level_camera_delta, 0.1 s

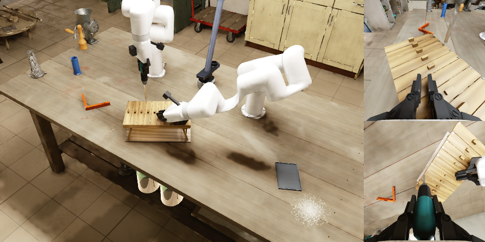R -172 817 1319, 0 100 0, 52 0 -85, 31. L -85 986 1189, -75 49 45, 51 0 86, 12. Camera 1126, 0 65 76, 100 0 0

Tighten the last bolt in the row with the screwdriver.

R450501500500500500469 L501505500500500499501
